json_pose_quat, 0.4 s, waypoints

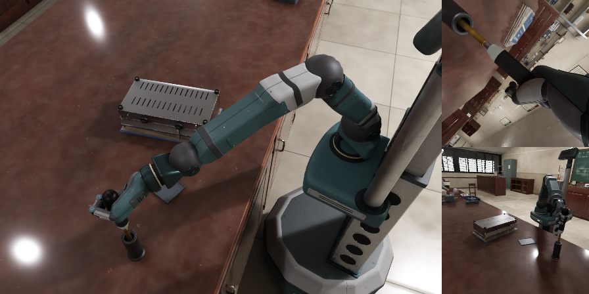R 484 662 252, 92 38 -13, -39 91 -12, 0, tips 35 62 104, 20 35 71, 6 34 70. Base. Camera 13 847 944, 34 -53 -78, -84 -53 -1
{"arm": {"position": [0.484, 0.662, 0.252], "rotation": [0.652, -0.190, 0.729, 0.090], "gripper": 0.000, "thumb": [0.035, 0.062, 0.104], "index": [0.020, 0.035, 0.071], "middle": [0.006, 0.034, 0.070]}, "base": [0.000, 0.000, 0.000]}

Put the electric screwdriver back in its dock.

{"arm": {"position": [0.485, 0.662, 0.207], "rotation": [0.650, -0.191, 0.730, 0.090], "thumb": [0.034, 0.064, 0.102], "index": [0.021, 0.046, 0.055], "middle": [0.006, 0.044, 0.056]}}
